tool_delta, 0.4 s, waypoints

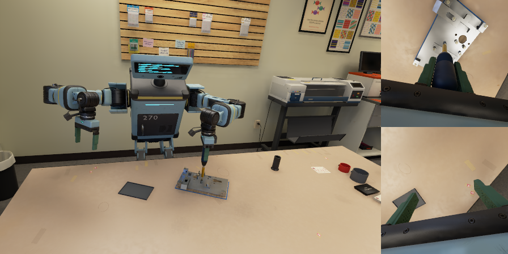R -453 500 927, -9 98 -15, -86 0 50, 110. L 114 550 972, -1 100 -1, -9 1 100, 34. Base. Camera 731, 3 38 92, 100 -7 0

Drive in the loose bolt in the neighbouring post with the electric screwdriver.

R500500500 L501501505500500500466 B500500500
